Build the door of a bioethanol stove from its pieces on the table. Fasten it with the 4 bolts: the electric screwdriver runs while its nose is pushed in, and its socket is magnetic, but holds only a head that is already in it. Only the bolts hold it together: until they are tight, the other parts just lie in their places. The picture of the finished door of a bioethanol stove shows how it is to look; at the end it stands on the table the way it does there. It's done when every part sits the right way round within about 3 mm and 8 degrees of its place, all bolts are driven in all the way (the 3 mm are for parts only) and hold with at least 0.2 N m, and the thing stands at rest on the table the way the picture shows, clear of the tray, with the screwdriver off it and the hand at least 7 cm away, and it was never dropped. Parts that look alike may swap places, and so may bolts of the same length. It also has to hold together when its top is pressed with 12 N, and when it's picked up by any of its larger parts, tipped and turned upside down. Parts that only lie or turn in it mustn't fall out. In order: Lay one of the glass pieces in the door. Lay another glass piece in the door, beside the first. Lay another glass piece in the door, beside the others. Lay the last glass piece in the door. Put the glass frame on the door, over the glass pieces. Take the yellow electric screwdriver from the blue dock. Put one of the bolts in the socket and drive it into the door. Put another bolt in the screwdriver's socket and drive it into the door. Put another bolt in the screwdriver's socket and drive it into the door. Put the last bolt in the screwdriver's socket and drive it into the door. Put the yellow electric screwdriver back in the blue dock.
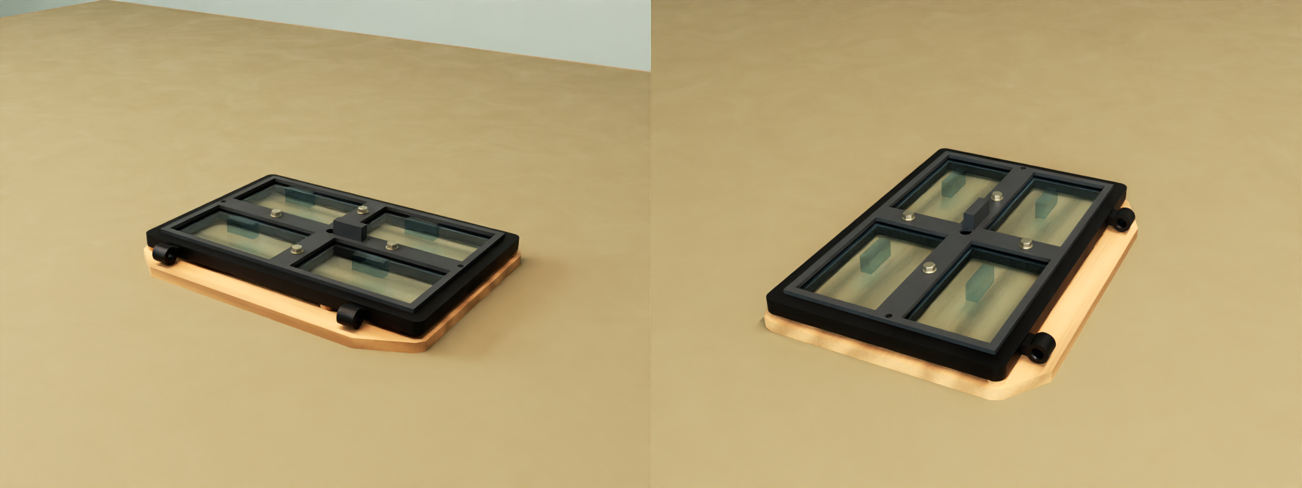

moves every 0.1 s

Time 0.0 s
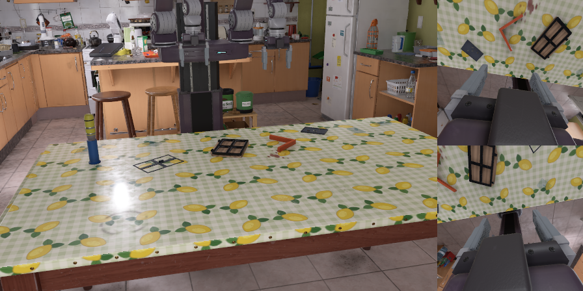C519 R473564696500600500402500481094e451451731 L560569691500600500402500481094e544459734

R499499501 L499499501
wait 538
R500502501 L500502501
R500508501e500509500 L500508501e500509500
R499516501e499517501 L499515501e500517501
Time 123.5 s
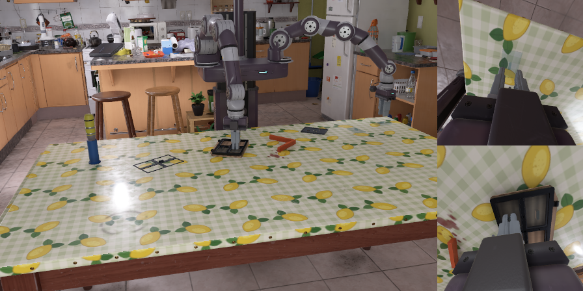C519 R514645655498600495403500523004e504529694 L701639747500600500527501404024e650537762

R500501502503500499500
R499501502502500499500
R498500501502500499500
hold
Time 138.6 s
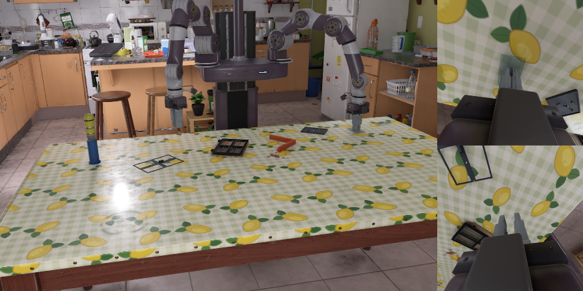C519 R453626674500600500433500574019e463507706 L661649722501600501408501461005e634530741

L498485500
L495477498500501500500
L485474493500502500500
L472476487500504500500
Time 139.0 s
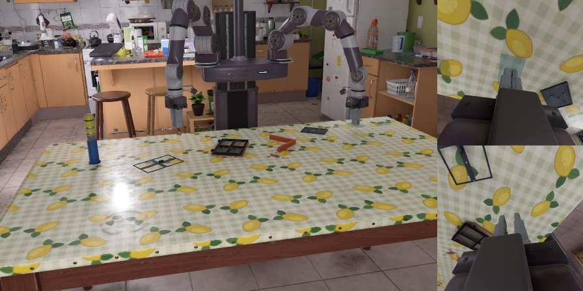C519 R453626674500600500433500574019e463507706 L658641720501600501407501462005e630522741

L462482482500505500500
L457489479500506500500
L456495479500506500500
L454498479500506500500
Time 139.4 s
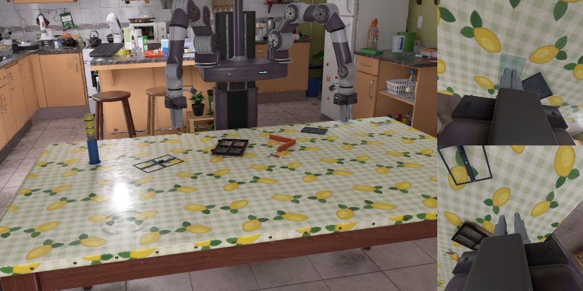C519 R452626674500600500433500574019e463507706 L640635712503600501405503470005e619516734

L454499480500507500500
L453499481500507500500
L453500482500506500500
L453500482500506500500
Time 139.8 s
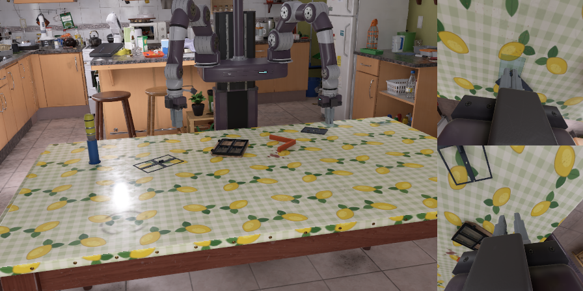C519 R452626674500600500433500574019e463507706 L621635703504600502402504479005e606514727

L452500482501506500500
L452499483501506500500
L452499483500506500500
L452500484500506500500
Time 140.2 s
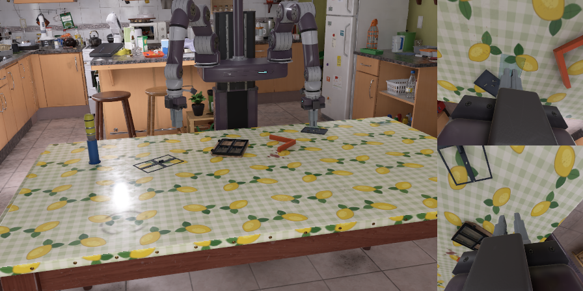C519 R452626674500600500433500574019e463507706 L600635695506600503401506488005e591514722

L452500485500506500500
L452500486500506500500
L452499486500506501500
L452499487500506501500
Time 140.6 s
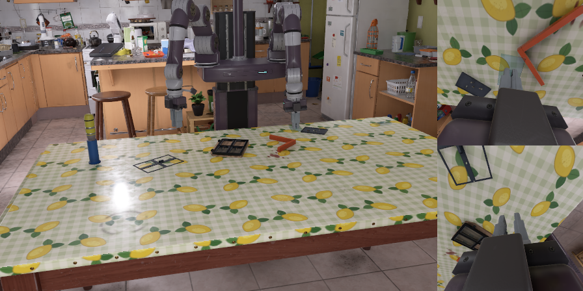C519 R452626674500600500433500574019e463507706 L580635689507600503400507497005e576516719

L452500488501506500500
L452500488501507500500
L451500489500506500500
L450500490500506500500
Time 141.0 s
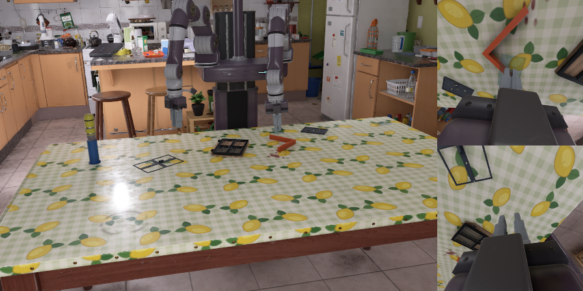C519 R452626674500600500433500574019e463507706 L559635683509600503401508506005e562519717

L450500492500506501500
L450500492500506501500
L451501492501506500500
L451501493501506500500
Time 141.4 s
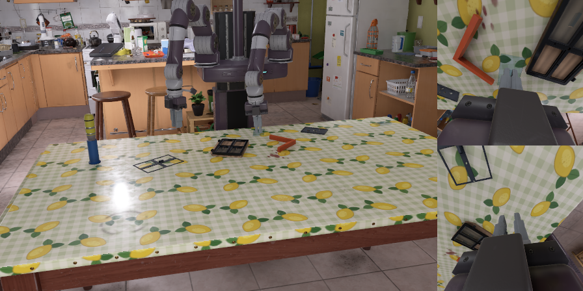C519 R452626674500600500433500574019e463507706 L538635679510599504402509515005e549524717

L454503494500506500500
L460506495500505501500
L472509497500504501500
L485512498
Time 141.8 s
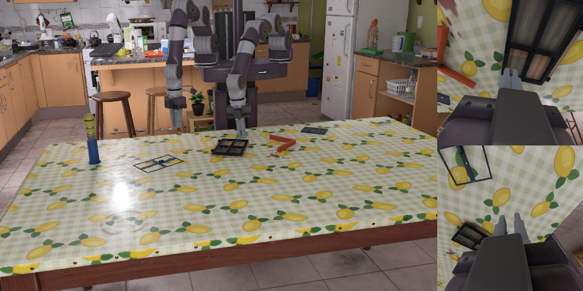C519 R452626674500600500433500574019e463507706 L521638677511599504403509522005e540532718

L495510500
hold
L501500501
hold
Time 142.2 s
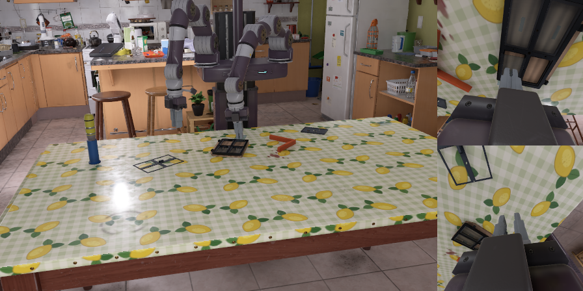C519 R452626674500600500433500574019e463507706 L520641677510599504403509522005e539535718

hold
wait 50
L500500501
L501502501
L501503501
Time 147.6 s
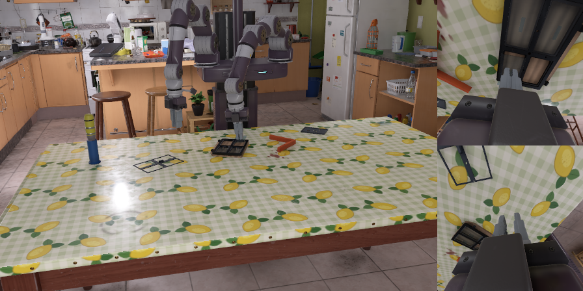C519 R452626674501600500433500574019e463507706 L520642677510599504403509522005e539536718

L501504501
L501505502
L501505501
L501504501
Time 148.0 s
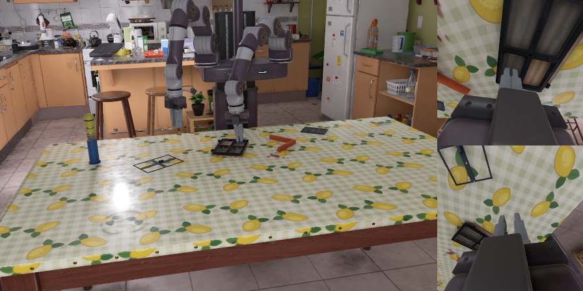C519 R452626674501600500433500574019e463507706 L520644677510599504403509522005e539538717

L500502499
L500501498
L500501499498500501500
L500501500495501502500
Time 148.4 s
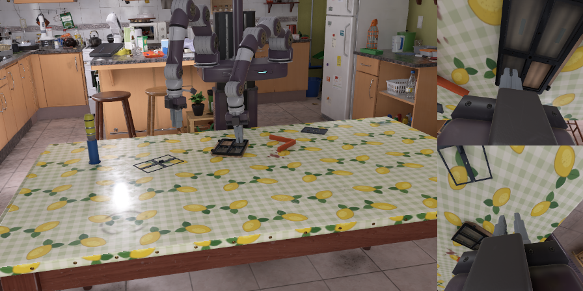C519 R452626674501600500433500574019e463507706 L520645676509600502403508522005e539539717

L499500501496501502500
L498499501499500502500
L498500501501500504500
L499501500501500506500
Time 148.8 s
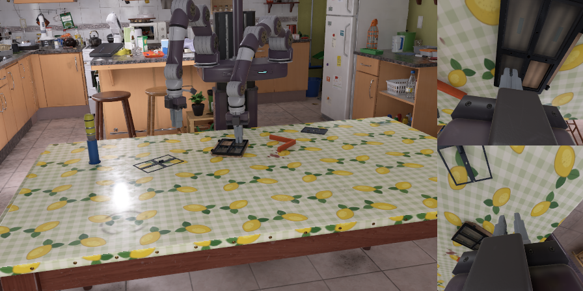C519 R452626674501600500433500574019e463507706 L519646676505600501403504523005e539538717

L500500501
L501499502500500502500
hold
L501500503
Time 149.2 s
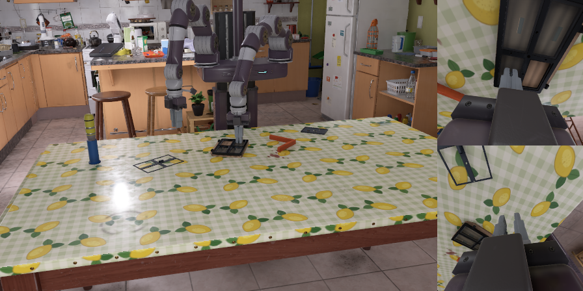C519 R452626674501600500433500574019e463507706 L519646676502600501403501523005e541537717

L501501502500500501500
L501501501
L501500501500500501500
L501500501
